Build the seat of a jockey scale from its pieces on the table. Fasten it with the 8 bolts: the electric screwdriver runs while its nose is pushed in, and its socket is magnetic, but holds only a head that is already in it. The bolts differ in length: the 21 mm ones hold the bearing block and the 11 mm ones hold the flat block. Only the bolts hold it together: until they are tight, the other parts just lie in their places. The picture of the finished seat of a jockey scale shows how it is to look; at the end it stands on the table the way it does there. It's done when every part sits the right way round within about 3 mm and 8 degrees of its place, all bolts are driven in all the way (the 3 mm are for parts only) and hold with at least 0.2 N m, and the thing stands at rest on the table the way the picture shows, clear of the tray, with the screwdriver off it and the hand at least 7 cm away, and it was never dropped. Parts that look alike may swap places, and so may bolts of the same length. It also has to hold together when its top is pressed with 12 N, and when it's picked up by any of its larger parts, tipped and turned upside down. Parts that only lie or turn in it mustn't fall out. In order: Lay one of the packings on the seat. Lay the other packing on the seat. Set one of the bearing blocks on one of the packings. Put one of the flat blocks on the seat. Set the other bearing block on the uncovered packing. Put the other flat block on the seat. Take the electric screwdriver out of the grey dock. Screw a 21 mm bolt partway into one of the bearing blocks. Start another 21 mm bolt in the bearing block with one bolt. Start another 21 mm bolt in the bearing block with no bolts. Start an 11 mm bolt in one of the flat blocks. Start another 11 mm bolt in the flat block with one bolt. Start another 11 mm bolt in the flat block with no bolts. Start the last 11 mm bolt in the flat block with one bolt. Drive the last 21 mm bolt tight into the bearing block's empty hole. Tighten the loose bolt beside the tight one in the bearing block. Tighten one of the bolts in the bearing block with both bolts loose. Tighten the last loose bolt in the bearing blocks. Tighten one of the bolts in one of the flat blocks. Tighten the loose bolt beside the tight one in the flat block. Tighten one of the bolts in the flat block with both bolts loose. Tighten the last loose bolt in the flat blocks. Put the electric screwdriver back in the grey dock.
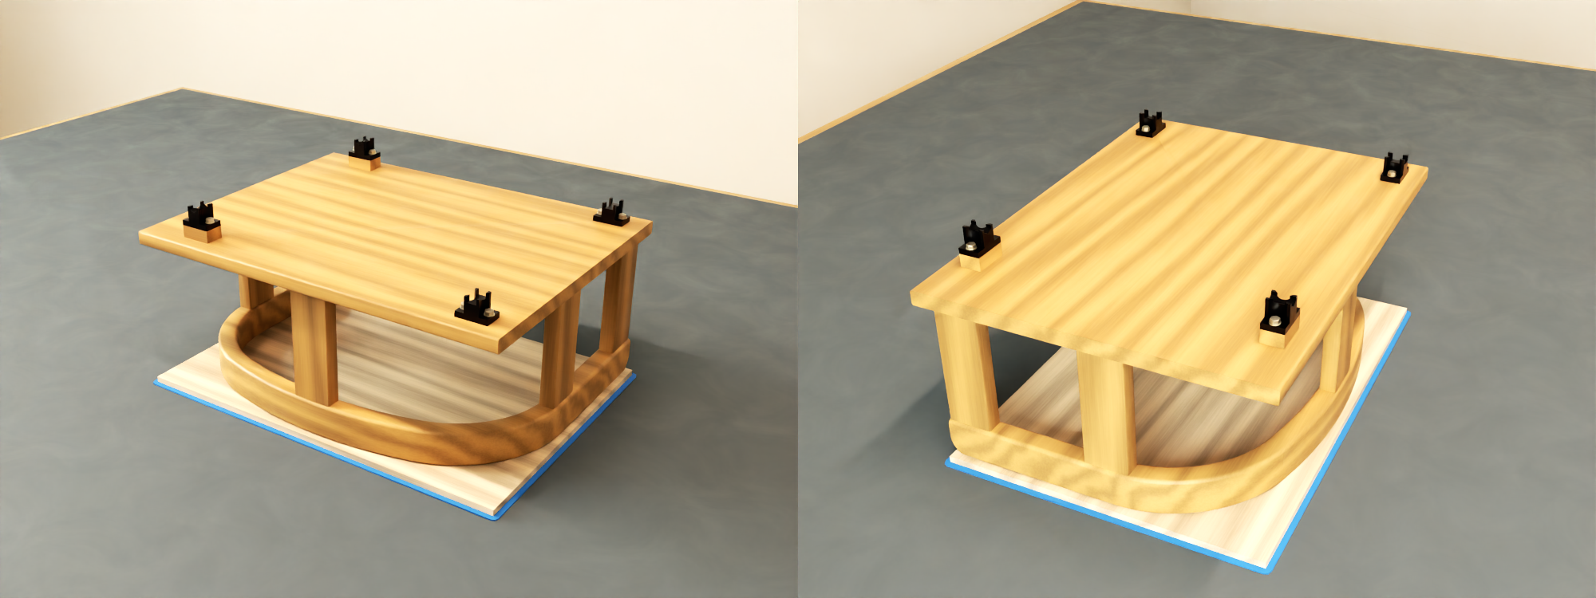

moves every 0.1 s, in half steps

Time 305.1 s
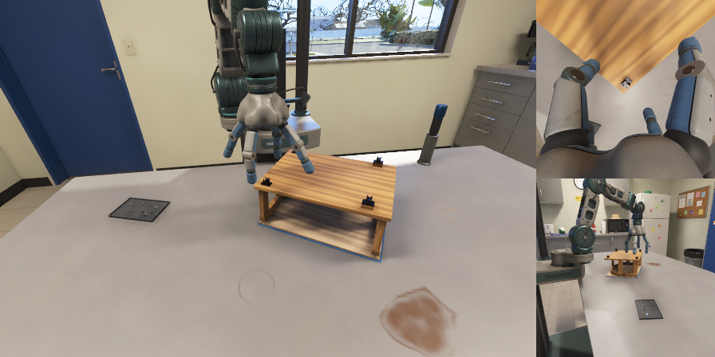C530 R493560378500600500455500411131t500423662i603500653m500573663r397500653e472471443

hold
Rr504500502
hold
hold
R502500501t500508500i491500501m500492500r509500500
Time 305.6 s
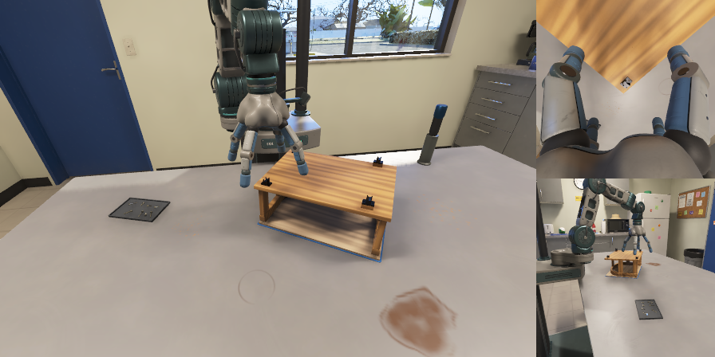C530 R493560378500600500455500411160t500407657i594500657m500593658r406500657e472471443

R507498502t500512500i487500501m500489500r512500500
R517496510t500512500i488500500m500489500r511500500
R539494522t500511499i490500499m500490499r511500499
R561490533t500511500i490500500m500490500r511500500
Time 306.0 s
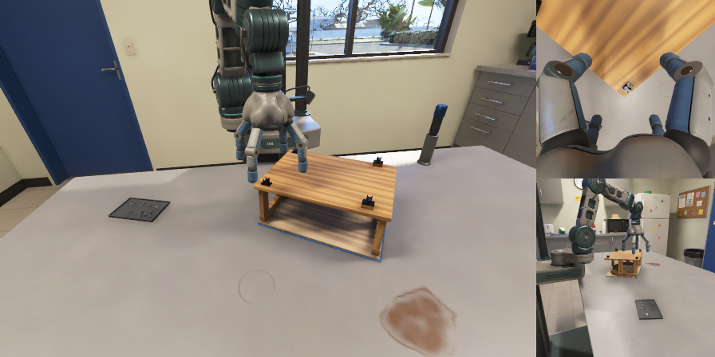C530 R497559380500600499455500411141t500421658i581500658m500581658r419500658e473470444

R578486543t500512500i489500500m500489500r511500500
R585484547t500513500i488500500m500489500r512500500
R590484550t500512500i489500500m500489500r511500500
R592486550t500512500i489500500m500489500r511500500
